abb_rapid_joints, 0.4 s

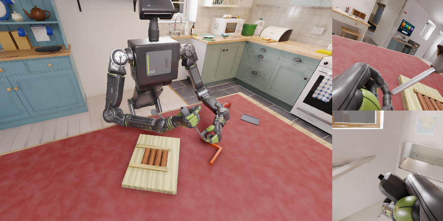R joints 26 22 -51 93 42 34 92, 488 22 287, 1 81 58, 96 -18 23, 0, tips 15 51 122, 16 61 124, 6 43 78, -10 38 74, -22 36 71. L joints 19 19 -16 84 88 -51 1, 525 57 96, -11 -91 -39, -97 18 -14, 0, tips 17 -42 106, 19 -53 107, 6 -45 62, -10 -43 56, -22 -41 51. Torso joints 402. Base. Camera 946 -368 681, -72 37 -58, 43 90 3
T_ROB_R: MoveAbsJ [26.3,21.7,-51.3,93.4,41.7,33.7,91.8], vmax, fine, tool0;
T_ROB_R: g_MoveTo 0.0;
T_ROB_R: Set_thumb [14.9,50.9,122.3];
T_ROB_R: Set_index [15.8,60.6,123.9];
T_ROB_R: Set_middle [5.8,42.5,78.2];
T_ROB_R: Set_ring [-9.6,38.1,74.2];
T_ROB_R: Set_little [-22.1,35.7,70.8];
T_ROB_L: MoveAbsJ [19.4,18.8,-15.6,84.0,88.1,-50.8,1.4], vmax, fine, tool0;
T_ROB_L: g_MoveTo 0.0;
T_ROB_L: Set_thumb [17.3,-42.1,105.8];
T_ROB_L: Set_index [19.3,-52.6,107.3];
T_ROB_L: Set_middle [6.2,-44.9,62.5];
T_ROB_L: Set_ring [-10.4,-43.2,56.3];
T_ROB_L: Set_little [-21.8,-41.5,51.1];
Set_torso [402.0];
Set_base [0.0,0.0,0.0];

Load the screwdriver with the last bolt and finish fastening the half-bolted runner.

T_ROB_R: MoveAbsJ [26.4,21.5,-51.5,93.2,41.6,33.8,91.8], vmax, fine, tool0;
T_ROB_R: g_MoveTo 0.4;
T_ROB_R: Set_thumb [16.5,64.0,116.6];
T_ROB_R: Set_index [17.9,49.1,119.7];
T_ROB_R: Set_middle [5.9,42.1,73.0];
T_ROB_R: Set_ring [-9.8,40.3,66.3];
T_ROB_R: Set_little [-20.7,39.1,59.8];
T_ROB_L: MoveAbsJ [19.2,18.6,-16.5,86.2,86.3,-50.0,4.2], vmax, fine, tool0;
T_ROB_L: Set_thumb [19.7,-55.3,97.2];
T_ROB_L: Set_index [22.0,-39.1,97.7];
T_ROB_L: Set_middle [6.2,-44.9,62.4];
T_ROB_L: Set_ring [-10.6,-43.4,56.2];
T_ROB_L: Set_little [-21.1,-40.7,51.7];
Set_base [0.0,-0.2,0.0];
